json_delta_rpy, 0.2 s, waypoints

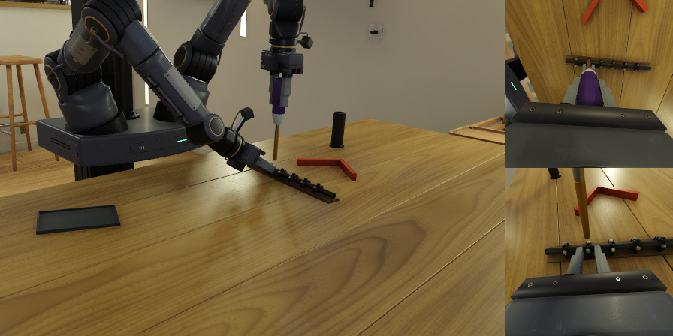R 472 106 24, 14 84 -53, 99 -16 0, 20. L 476 132 195, -1 0 -100, 99 -16 -1, 31. Base. Camera 1265 -798 397, -65 70 -30, 72 69 5

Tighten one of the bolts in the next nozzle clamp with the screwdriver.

{"right": {"position": {"x": -0.5, "y": -0.5, "z": 0.1}, "grip": 0.24}, "left": {"position": {"x": 0.2, "y": 0.1, "z": 0.6}, "rotation": {"roll": -0.2, "pitch": -0.1, "yaw": -0.1}, "grip": 0.00}, "base": {"forward": 0.1, "left": 0.0, "turn_left": 0.0}}
